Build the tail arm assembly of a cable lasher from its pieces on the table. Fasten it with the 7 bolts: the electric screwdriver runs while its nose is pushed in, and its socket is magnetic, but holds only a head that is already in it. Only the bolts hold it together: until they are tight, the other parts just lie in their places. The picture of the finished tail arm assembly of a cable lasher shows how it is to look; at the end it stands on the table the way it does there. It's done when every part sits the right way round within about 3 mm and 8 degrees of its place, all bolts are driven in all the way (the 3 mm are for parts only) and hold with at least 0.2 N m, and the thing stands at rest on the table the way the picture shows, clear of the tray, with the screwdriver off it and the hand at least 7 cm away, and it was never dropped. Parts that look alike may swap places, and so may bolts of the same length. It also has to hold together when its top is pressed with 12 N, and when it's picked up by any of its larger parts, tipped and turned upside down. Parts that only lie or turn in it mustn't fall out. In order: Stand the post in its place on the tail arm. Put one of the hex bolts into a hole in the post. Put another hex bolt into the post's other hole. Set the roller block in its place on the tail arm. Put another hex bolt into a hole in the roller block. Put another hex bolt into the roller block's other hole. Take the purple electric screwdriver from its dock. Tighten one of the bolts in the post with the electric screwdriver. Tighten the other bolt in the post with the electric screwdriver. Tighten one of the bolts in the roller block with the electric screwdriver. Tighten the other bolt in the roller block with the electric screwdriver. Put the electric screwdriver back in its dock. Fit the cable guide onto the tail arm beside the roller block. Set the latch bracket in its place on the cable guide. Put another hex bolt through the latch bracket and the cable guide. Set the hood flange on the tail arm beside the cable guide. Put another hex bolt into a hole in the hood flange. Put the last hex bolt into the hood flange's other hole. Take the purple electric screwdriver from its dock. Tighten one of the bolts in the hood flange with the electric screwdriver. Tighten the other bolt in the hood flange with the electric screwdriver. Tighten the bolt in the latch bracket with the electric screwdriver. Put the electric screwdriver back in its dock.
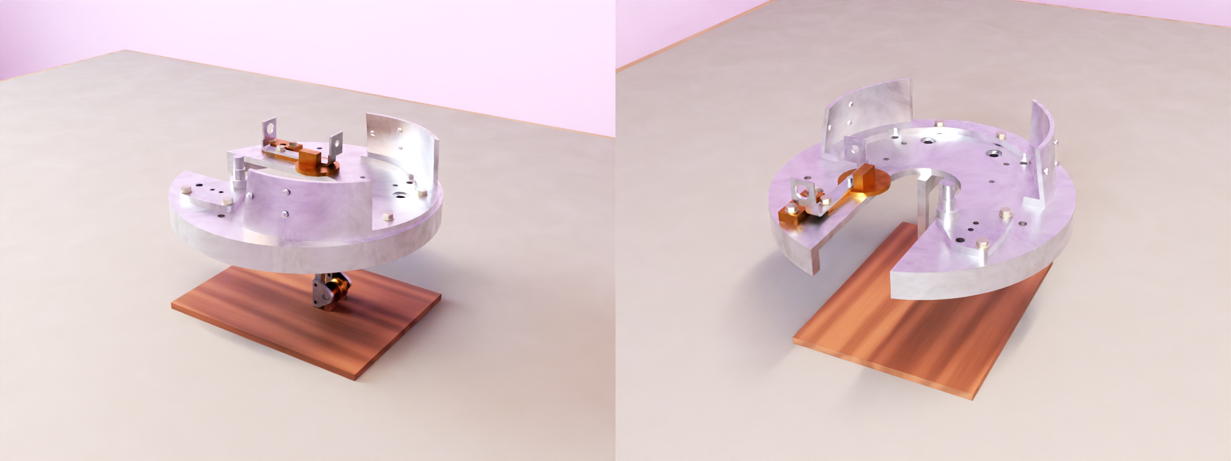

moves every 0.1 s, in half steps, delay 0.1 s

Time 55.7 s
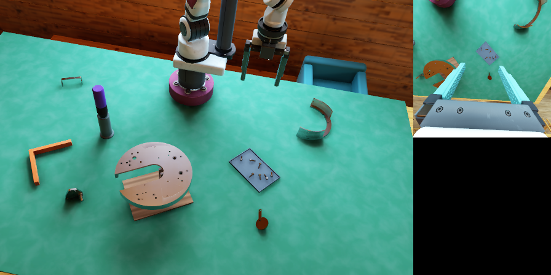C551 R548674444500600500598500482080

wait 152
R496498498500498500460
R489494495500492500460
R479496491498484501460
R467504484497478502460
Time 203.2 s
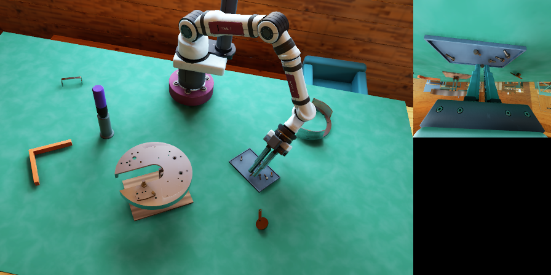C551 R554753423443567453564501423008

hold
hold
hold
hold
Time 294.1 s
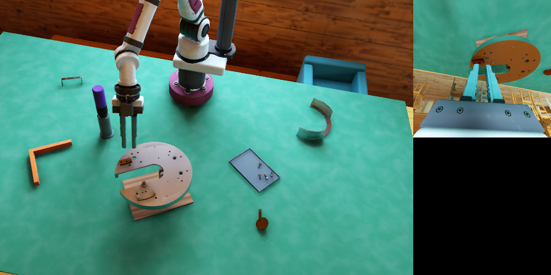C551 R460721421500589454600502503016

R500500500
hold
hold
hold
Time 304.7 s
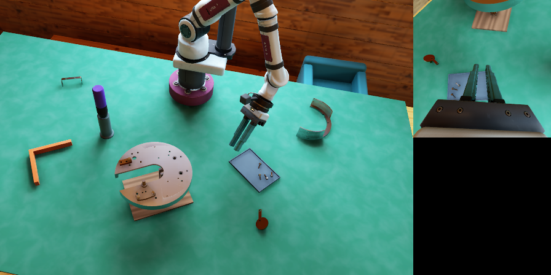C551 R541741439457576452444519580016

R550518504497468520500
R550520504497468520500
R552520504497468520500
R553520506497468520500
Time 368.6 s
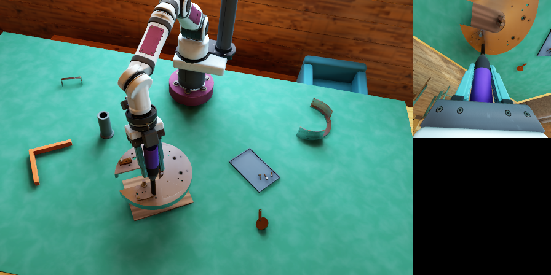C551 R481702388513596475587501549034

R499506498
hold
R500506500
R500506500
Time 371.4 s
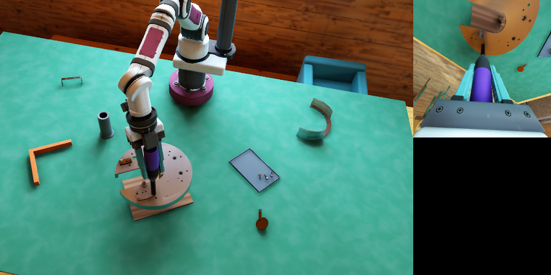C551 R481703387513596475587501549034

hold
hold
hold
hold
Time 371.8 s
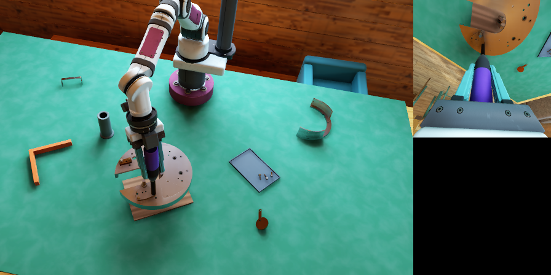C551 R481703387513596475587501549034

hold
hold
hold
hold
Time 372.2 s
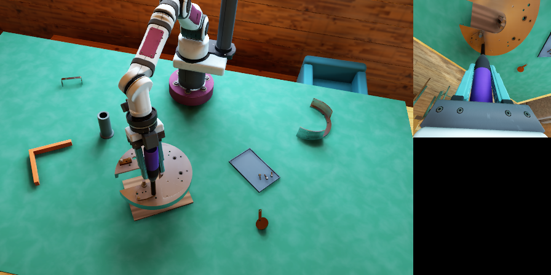C551 R481704387513596475587501549034

hold
R500508500
hold
hold
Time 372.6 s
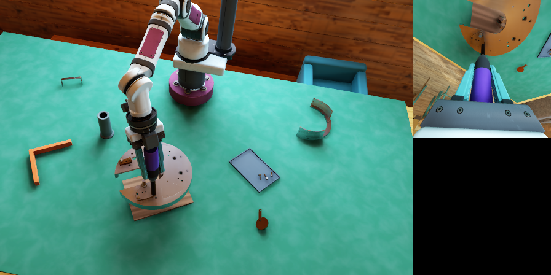C551 R481704388513596475587501549034

hold
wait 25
R499498498
R500482500
R495464503
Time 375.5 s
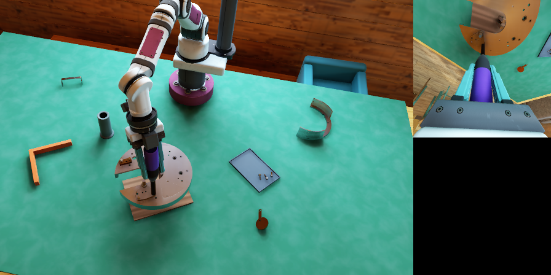C551 R481703387513596475587501549034

R489440508500502500500
R473434521500504500500
R451446542500508500500
R435458561500510500500
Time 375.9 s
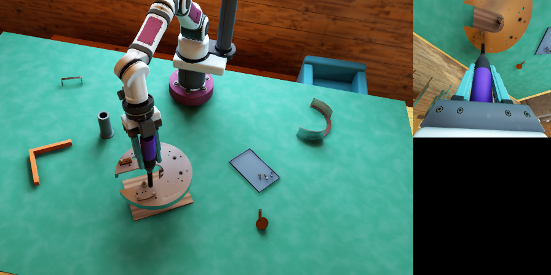C551 R477692391512596474588501547034

R428472571502512499500
R429488573503514500500
R432508570503514500500
R444526560503512500500
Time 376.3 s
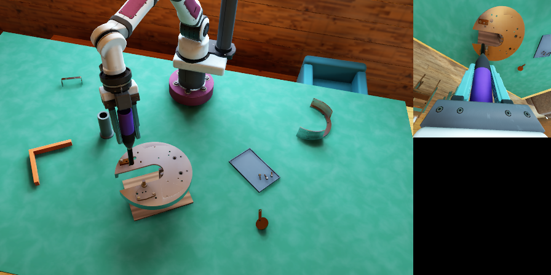C551 R462688405510596473592501539034

R465540540503508500500
R482544523
R493534510
R498520504
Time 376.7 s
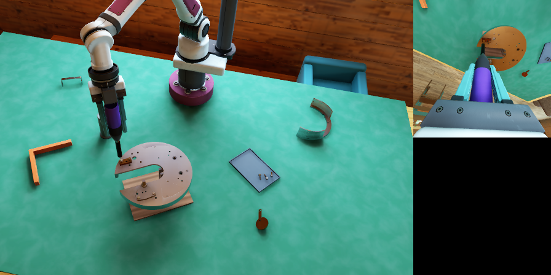C551 R455696412509596474594501534034

R501508502
hold
hold
hold
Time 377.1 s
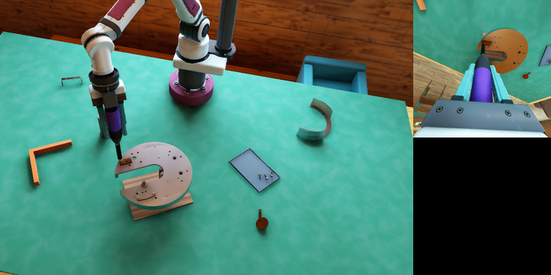C551 R455698413509596474594501534034

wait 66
R502498499
R502500499
R500502500
R501504502
R500504500
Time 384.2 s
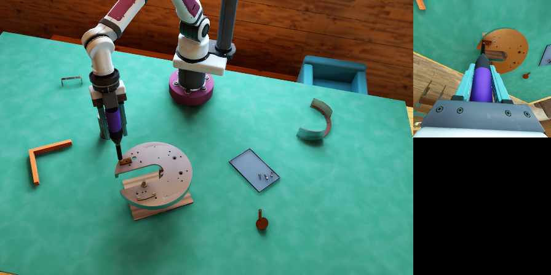C551 R455699412509596474594501534034

R500502500
R500502500
R500502500
R500502500
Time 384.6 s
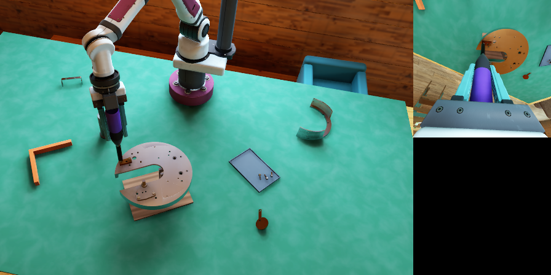C551 R455700412509596474594501534034

hold
hold
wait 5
R500500500
R500502500
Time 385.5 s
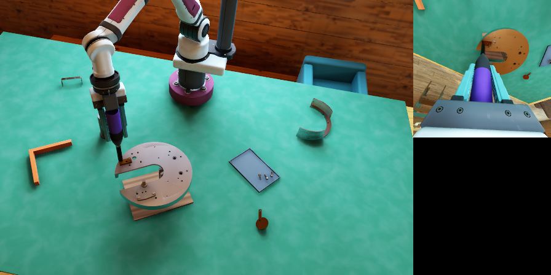C551 R455700412509596474594501534034

R501504502
hold
R499504498
R499502496
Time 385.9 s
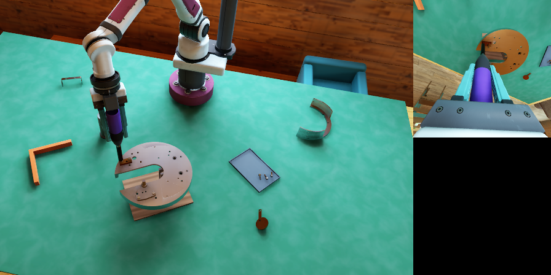C551 R455700413509596474594501534034

hold
R503502498
R504502499
R504502502
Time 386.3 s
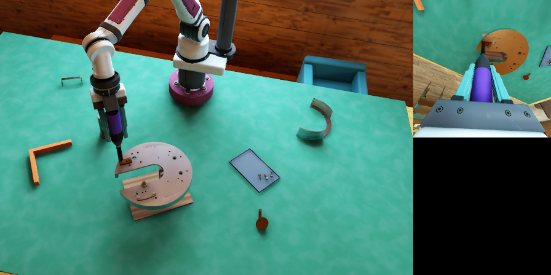C551 R455700412508596475594501534034

R501504504
R496504505
R494502502
R493502500
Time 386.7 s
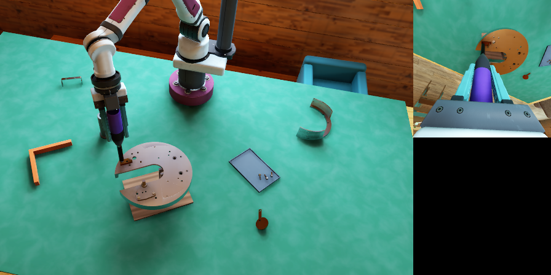C551 R456700413509596473594500534034

R493504497
R495504496
R499502496
R502502496
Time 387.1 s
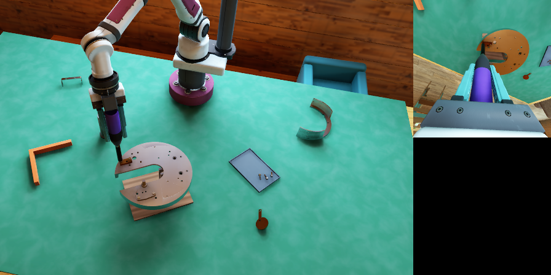C551 R455700412509596474594500534034

R503502498
R503502500
R501502502
R501502502
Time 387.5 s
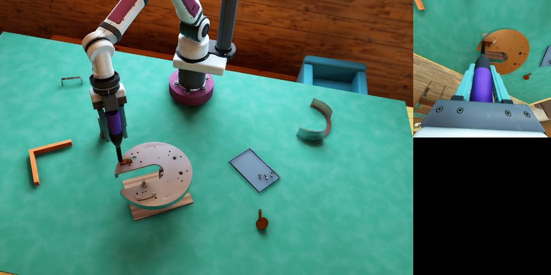C551 R455700412509596474594501534034

hold
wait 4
R500504500
R500506500
R500508500
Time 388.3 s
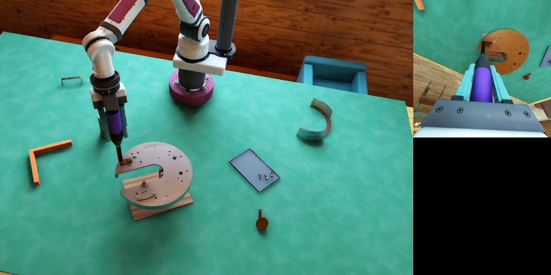C551 R455700413509596474594501534034

hold
R500506500
R502508499
hold
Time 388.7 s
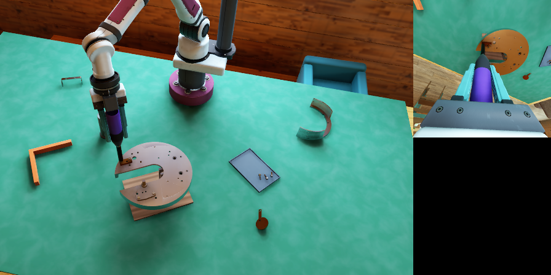C551 R455701413509596474594500534034

hold
R497506500
hold
R500506500
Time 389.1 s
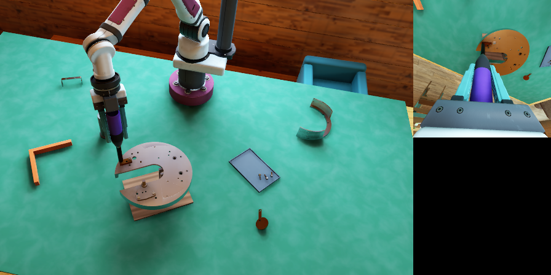C551 R455702413509596474594501534034

hold
R500506500
hold
R500508500
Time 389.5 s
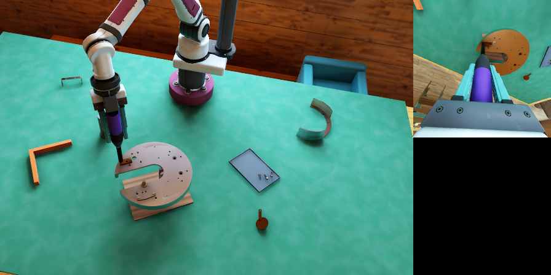C551 R455702413509596474594501534034

hold
hold
hold
hold
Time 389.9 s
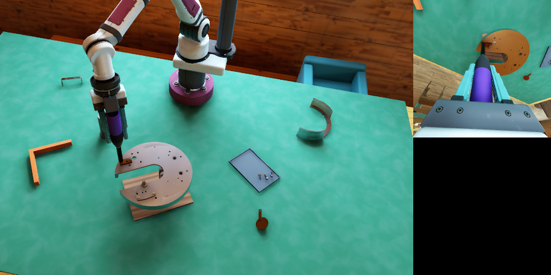C551 R455702413509596474594501534034

hold
hold
hold
hold
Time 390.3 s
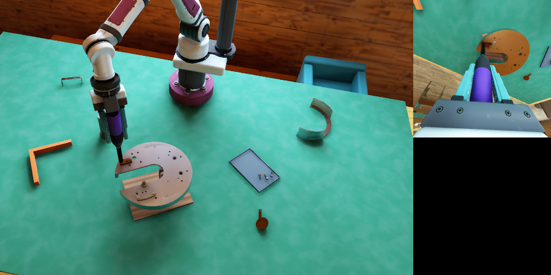C551 R455702413509596474594501534034

hold
R499506498
hold
R500506500
